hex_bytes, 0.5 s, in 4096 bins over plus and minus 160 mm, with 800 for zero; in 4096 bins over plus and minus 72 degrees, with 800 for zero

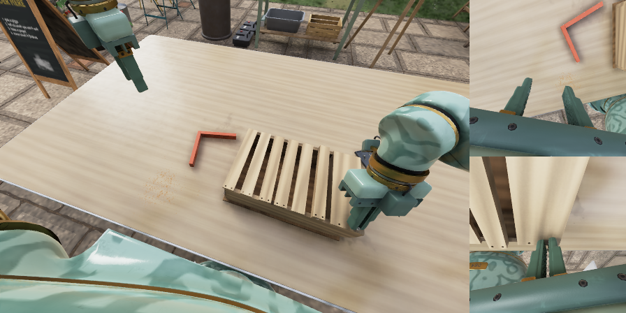R 250 364 78, -2 92 -39, 100 2 0, 6. L -215 216 339, 0 100 -1, 67 -1 -74, 49. Base. Head 18 57. Camera 462, 0 84 55, 100 0 0

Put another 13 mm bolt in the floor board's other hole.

808802803800800800CEF8008008008008008008E2800800800800800
